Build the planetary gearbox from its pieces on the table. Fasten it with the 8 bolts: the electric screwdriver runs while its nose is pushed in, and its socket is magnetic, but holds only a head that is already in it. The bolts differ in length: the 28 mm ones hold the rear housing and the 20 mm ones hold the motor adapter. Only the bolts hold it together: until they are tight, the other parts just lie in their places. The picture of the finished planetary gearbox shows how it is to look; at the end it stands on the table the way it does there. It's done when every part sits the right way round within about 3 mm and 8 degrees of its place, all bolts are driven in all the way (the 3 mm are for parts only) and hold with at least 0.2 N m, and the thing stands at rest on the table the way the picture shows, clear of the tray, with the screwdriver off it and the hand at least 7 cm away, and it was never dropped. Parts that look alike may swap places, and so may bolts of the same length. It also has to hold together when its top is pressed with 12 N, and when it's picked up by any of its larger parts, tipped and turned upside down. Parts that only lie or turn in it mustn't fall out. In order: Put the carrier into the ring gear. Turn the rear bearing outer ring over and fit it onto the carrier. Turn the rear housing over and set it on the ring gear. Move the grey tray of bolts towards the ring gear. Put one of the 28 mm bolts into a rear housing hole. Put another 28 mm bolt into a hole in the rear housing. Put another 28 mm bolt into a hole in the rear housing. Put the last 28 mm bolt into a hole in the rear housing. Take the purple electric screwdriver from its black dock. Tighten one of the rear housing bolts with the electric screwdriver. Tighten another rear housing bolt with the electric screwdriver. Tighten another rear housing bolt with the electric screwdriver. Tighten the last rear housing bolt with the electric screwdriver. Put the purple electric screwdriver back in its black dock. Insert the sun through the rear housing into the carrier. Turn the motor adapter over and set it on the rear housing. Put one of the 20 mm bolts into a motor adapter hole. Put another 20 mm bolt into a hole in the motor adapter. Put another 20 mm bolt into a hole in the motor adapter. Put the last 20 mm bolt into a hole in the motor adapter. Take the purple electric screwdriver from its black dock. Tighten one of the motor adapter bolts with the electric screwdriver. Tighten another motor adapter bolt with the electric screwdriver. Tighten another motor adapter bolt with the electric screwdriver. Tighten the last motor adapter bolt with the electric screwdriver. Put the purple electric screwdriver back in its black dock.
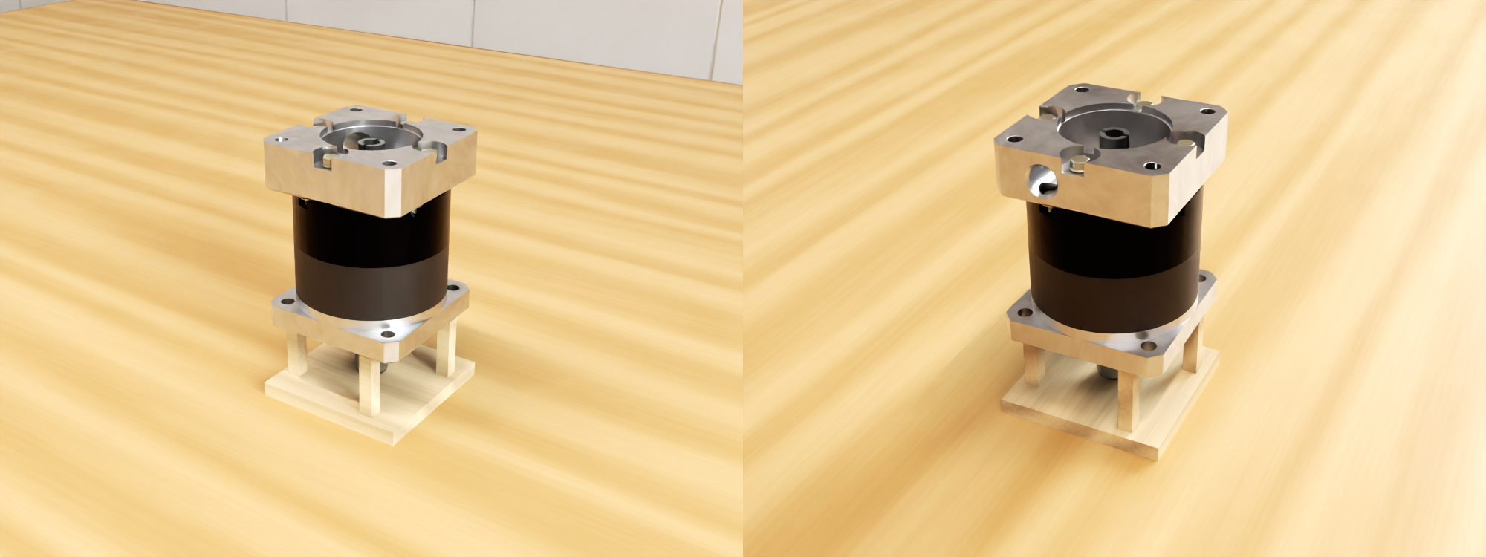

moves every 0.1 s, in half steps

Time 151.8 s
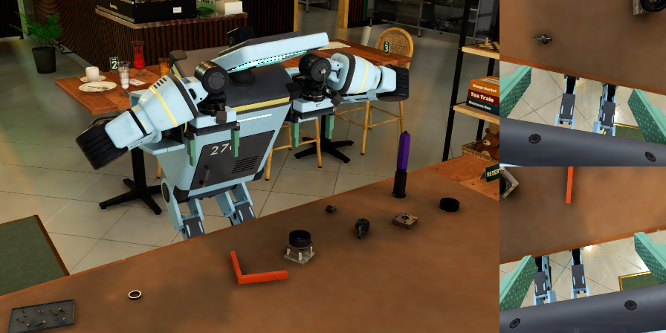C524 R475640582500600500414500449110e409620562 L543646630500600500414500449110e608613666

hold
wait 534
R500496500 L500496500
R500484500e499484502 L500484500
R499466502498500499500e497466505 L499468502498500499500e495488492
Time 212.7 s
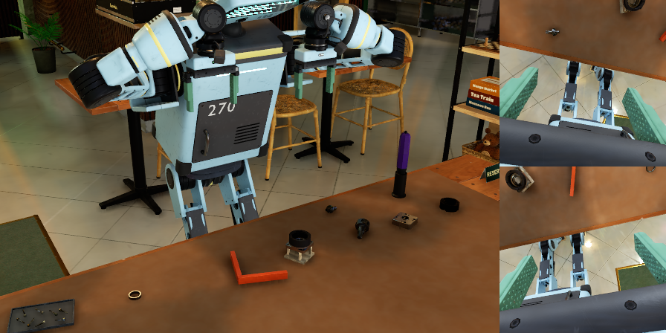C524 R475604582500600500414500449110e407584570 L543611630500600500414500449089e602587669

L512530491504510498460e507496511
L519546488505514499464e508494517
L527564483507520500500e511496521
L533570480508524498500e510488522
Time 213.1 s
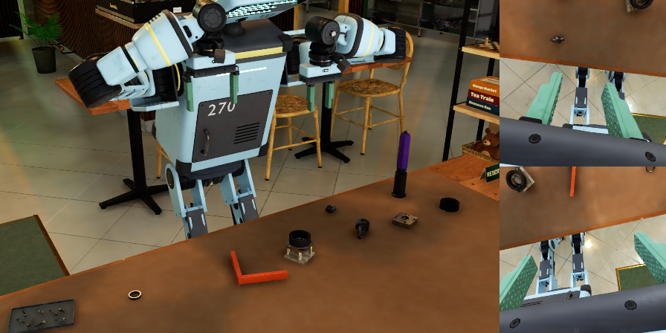C524 R475603582500600500414500449110e407584570 L548622627502600505408503461045e604586673

L537584478508526498500e508506510
L537584474508526498500
L537586471510526499500
L537586471510526499500
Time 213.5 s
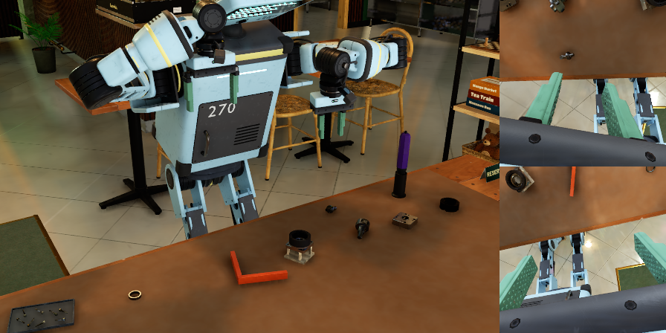C524 R475603582500600500414500449110e408585569 L556641621504599512402507480045e605591673

L536592475509526501500e499544490
L538590476509526501500
L539588475509526501500
L537588474509526501500
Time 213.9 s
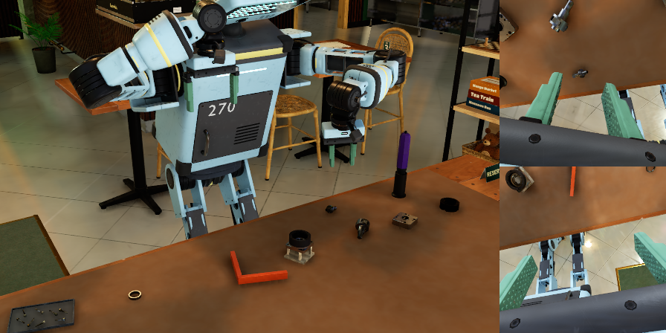C524 R475604582500600500414500449110e408585570 L564661616506598519400506500045e605601670

L537584471509526501500
L536584473509526501500
L537586474511526502500e481536477
L539586475511526502500
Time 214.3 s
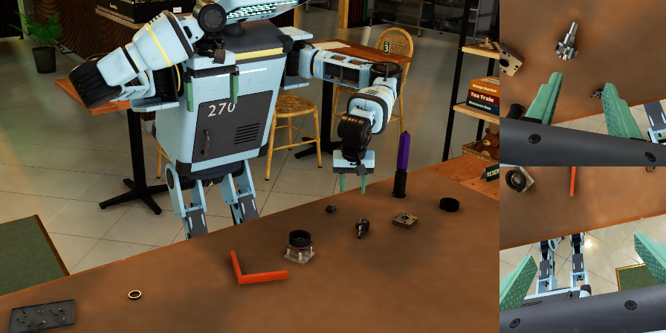C524 R475604582500600500414500449110e408585570 L573679610509596525402504520045e601610665

L536584480508524502500
L531582488508520502500
L525570494506516501500
R500500500 L516558496503512502500
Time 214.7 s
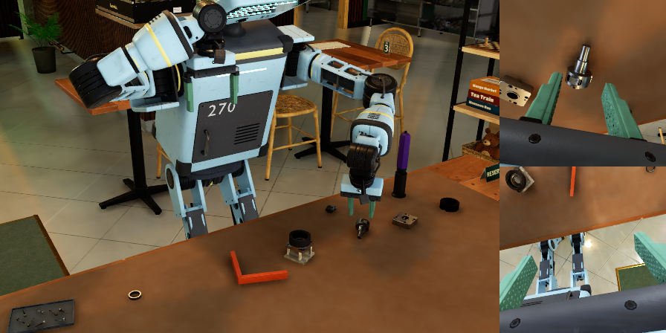C524 R475604582500600500414500449110e408585570 L579696608511595529406501534045e597619661

L512542500502506501500
L505526503
L501512503
L501504503
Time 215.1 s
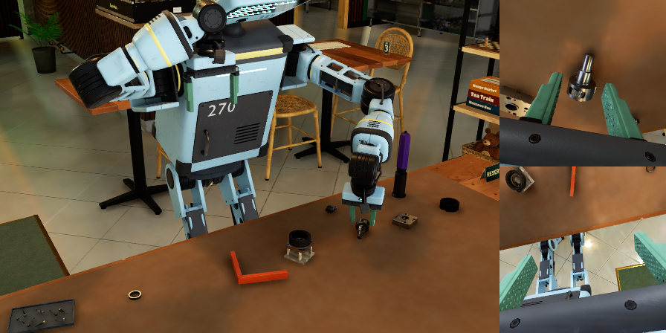C524 R475604582500600500414500449110e408585570 L580701608511595530406500535045e596622661

hold
L500500500
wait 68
L501506503
L502514508
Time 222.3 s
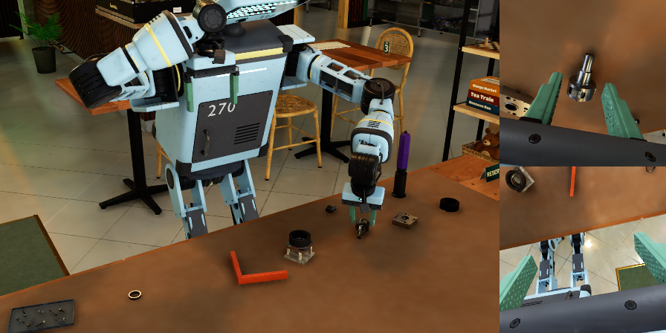C524 R475604582500600500414500449110e408585570 L580701608511595530406500535045e596623661

L502524513
L502530515
L504536516
L505536515
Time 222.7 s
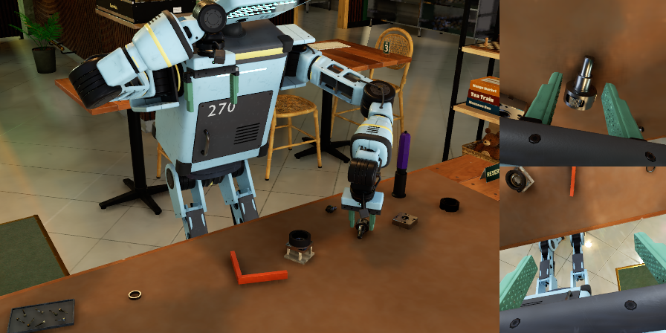C524 R475604582500600500414500449110e408585570 L581707611511595530406500535045e596626663

L504532512
L503524507
L501514503
L499508502
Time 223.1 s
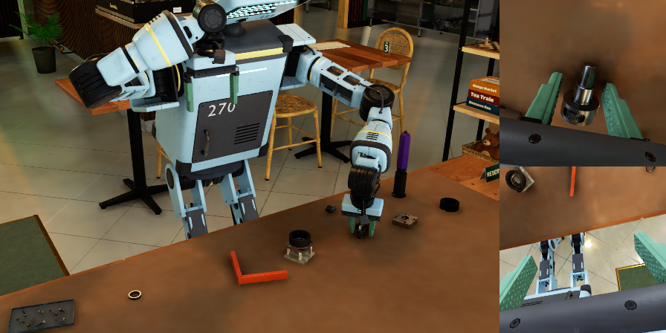C524 R475604582500600500414500449110e408585570 L581713613511595530406500535045e596629664

hold
hold
L500500500500502500460
L500500500500502500460
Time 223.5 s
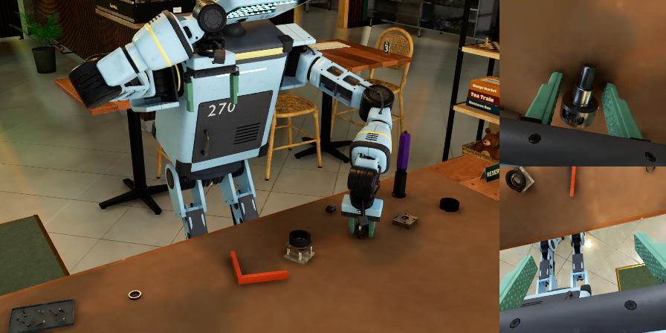C524 R475604582500600500414500449110e408585570 L581713613511595530406500535045e596629664

L500500500500500500460
L500498500500500500471
hold
hold
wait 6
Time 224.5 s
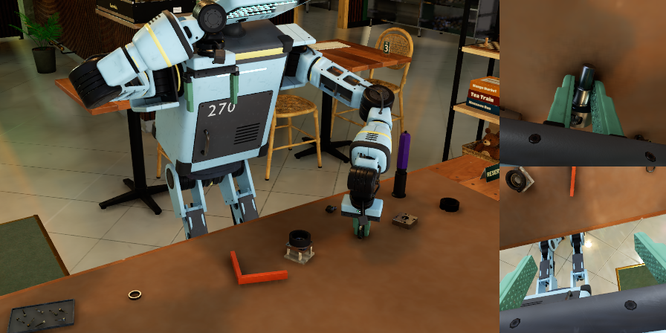C524 R475604582500600500414500449110e408585570 L581713613512595530407500536019e596629664

hold
hold
L498500499
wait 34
R501502503503500499500
R504504509505502499500
